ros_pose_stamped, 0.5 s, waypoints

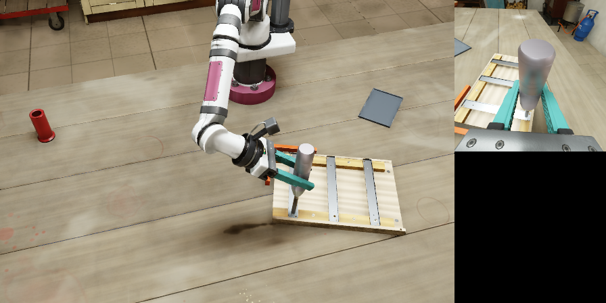R 506 -29 919, 22 82 -53, 97 -26 0, 36. Camera 1045 -352 1668, -65 18 -74, 26 97 0
pose: {position: {x: 0.5055, y: -0.0286, z: 0.9188}, orientation: {x: -0.694, y: -0.533, z: -0.384, w: 0.294}}
gripper: {position: 0.0358}

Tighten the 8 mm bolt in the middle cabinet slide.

pose: {position: {x: 0.5055, y: -0.0291, z: 0.9147}, orientation: {x: -0.694, y: -0.533, z: -0.385, w: 0.293}}
gripper: {position: 0.0000}
